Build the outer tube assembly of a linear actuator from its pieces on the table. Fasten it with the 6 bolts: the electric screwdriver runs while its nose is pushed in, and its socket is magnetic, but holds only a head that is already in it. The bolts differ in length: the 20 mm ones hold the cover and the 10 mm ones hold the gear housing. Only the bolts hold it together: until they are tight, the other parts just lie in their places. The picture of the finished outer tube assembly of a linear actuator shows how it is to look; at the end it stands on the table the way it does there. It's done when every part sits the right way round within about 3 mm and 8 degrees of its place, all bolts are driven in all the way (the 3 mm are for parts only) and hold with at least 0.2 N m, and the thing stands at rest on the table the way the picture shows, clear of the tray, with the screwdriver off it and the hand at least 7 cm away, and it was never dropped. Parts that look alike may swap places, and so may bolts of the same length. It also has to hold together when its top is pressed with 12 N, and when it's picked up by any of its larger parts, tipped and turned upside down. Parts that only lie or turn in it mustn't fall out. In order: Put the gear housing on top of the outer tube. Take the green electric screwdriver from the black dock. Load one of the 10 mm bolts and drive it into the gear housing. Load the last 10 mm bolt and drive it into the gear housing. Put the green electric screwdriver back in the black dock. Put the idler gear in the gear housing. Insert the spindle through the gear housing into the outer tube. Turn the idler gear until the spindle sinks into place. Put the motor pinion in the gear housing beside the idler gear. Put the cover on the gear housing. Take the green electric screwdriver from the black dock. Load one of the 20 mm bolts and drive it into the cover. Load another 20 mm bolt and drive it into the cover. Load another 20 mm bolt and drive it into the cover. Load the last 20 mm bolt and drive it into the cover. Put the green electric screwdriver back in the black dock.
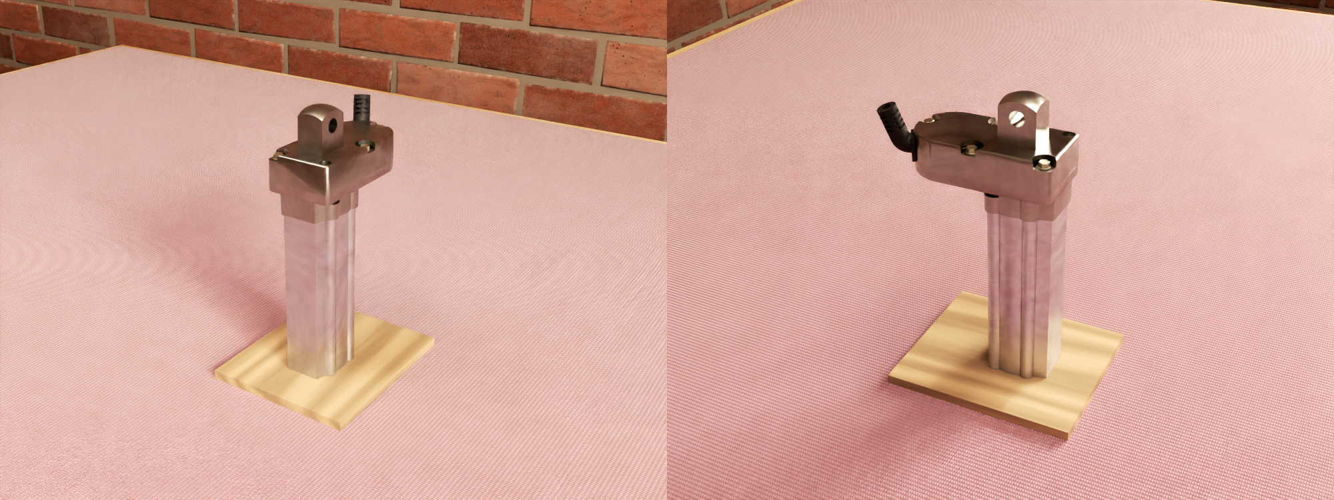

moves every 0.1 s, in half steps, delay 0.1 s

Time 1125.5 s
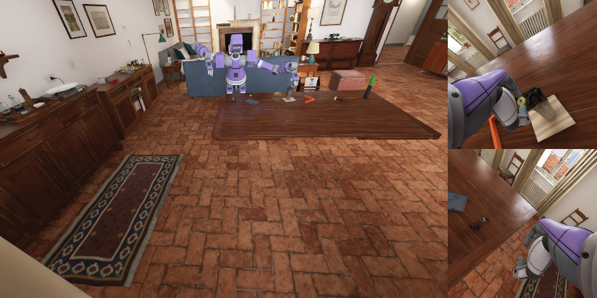C536 R459639770500600500519500402017t517525606i517569607m506544574r490540566e418578858 L671671738496600498484502599009t517470606i518435607m507456569r490459561e645647828

Lt499504500i499497500m500500501r500500501
Lt500503500m500500503r500501503
Li500498500m500500504r500501503
Lt500501500i500499500r500501503
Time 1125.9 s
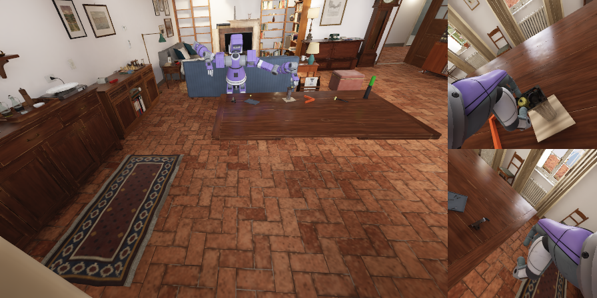C536 R459639770500600500519500402017t517525606i517569607m506544574r490540566e418578858 L671671738496600498484502599015t517474606i517432608m507457571r490460563e645647828

Lr500500502
Lm500500501
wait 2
L500498500
L502484499
L502464499
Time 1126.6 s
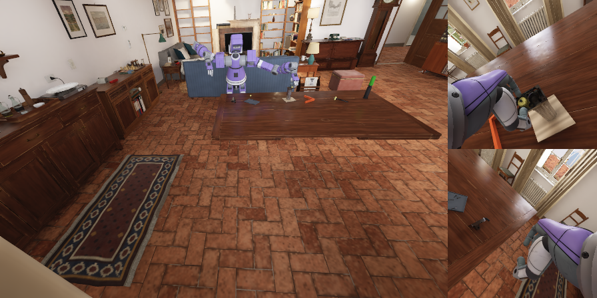C536 R459639770500600500519500402017t517525606i517569607m506544574r490540566e418578858 L671671738496600498484502599016t517475606i517431608m507457574r490460566e645647828

L500444500
L500432500
L502434499
L500452500
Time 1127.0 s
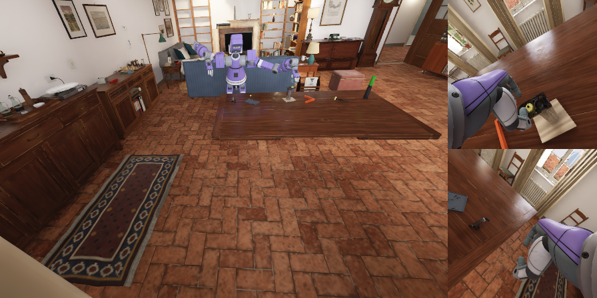C536 R459639770500600500519500402017t517525606i517569607m506544574r490540566e418578858 L671660738496600497484502599016t517475606i517431608m507457574r490460566e646642825

L500474500
hold
hold
L500500500
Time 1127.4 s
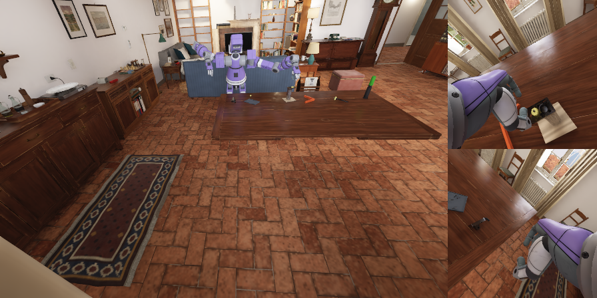C536 R459639770500600500519500402017t517525606i517569607m506544574r490540566e418578858 L671654738496600498484502599016t517475606i517431608m507457574r490460566e645639823

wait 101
Lt500502503i499497504
Lt501509512i498488513
Lt503522518i498474517
Lt499531514i499472512
Lt500527505i500478502
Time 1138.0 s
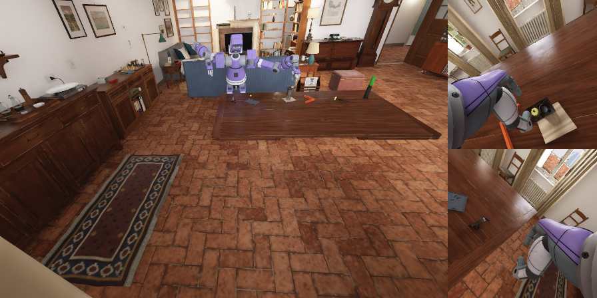C536 R459639770500600500519500402017t517525606i517569607m506544574r490540566e418578858 L671654738496600498484502599032t518484618i515417621m507457574r490460566e645639823

Lt497515499i501489498
Lt498507498
hold
Li500497499
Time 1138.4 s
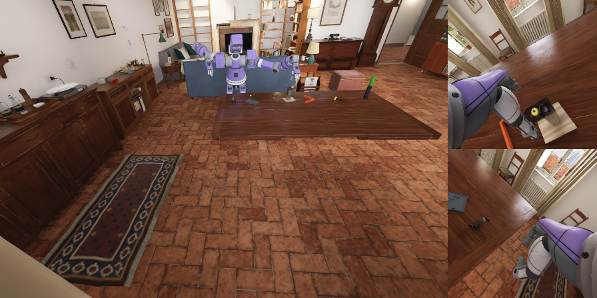C536 R459639770500600500519500402017t517525606i517569607m506544574r490540566e418578858 L671654738496600498484502599068t516511623i515397625m507457574r490460566e645639823

hold
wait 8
Lt500493502i500502501
L486500498501506502500t500487501i500508501
L470500497501514502500t500484501i500512501
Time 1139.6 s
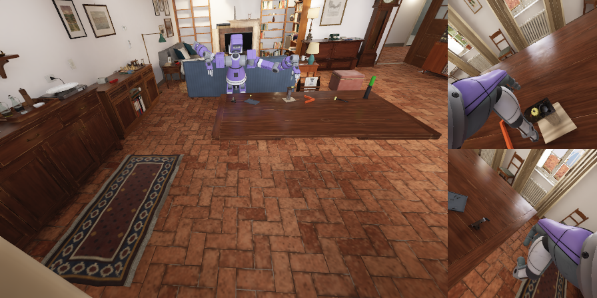C536 R459639770500600500519500402017t517525606i517569607m506544574r490540566e418578858 L671654738496600498484502599067t515509624i515397625m507457574r490460566e645639823

L448502494500522500500t500488500i500513500
L432504493500528500500t500489500i500512500
L422504492501534502500t500487500i500512500
L418504492501538502500t500496500i500503500
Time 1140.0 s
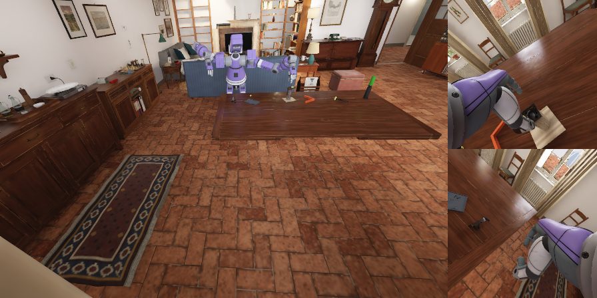C536 R459639770500600500519500402017t517525606i517569607m506544574r490540566e418578858 L661654737495600498499502600045t515494624i515412625m507457574r490460566e644641822

L413504492501538502500t501485499i501514499m500500499r500500499
L413504492501538502500t501472494i502528494m500500497r500500497
L415502491501538502500t503459488i504540488
L415504491503538501500t499507501i499493501m500500502r500500502
